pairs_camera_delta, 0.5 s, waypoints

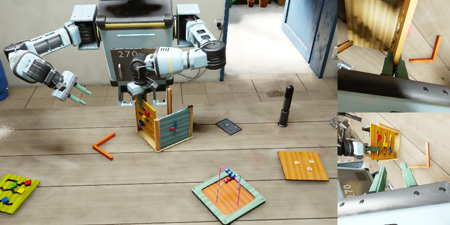R -340 -61 1406, 70 45 56, -43 89 -17, 35. L -118 -31 1554, 2 83 56, -84 32 -44, 7. Base. Camera 1049, -2 -82 -57

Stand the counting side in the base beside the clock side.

R: position x=+0 y=-1 z=+0 rotation rx=+0.1 ry=+0.1 rz=-0.1 | L: position x=+2 y=+29 z=+19 rotation rx=+0.0 ry=+0.0 rz=-0.1 grip=-7 | base forward=+0 left=+0 turn_left=+0.0
